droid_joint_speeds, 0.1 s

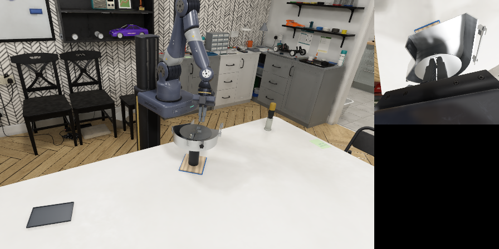R joints 0 26 120 -43 26 95, 410 -66 221, 24 -30 -92, 84 55 4, 6. Torso joints 585. Base. Camera 1176 -892 776, -64 61 -46, 67 74 5

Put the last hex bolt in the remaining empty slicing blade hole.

[0.00, 0.01, 0.00, -0.01, -0.01, 0.02, 1.00, -0.001, 0.000, 0.000, 0.00]
